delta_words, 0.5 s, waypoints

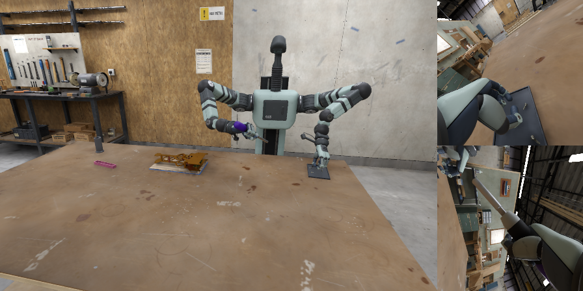R 147 329 979, 29 47 -83, 72 -68 -13, 0, tips 30 55 86, 16 30 59, 5 29 58, -8 26 55. L 471 498 1042, -25 96 -7, -9 5 99, 5, tips 15 -26 90, 15 -52 91, 5 -36 62, -9 -34 55. Base. Camera 526, 0 34 94, 100 0 0

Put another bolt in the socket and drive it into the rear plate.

R right 21 down 2 near 4 tipnear 1 ccw 4 tipright 4t498503498i502507487m500508489r499510488 L down 4 away 1 tipright 1 open 1t500500500i500500500m500500500r500500500
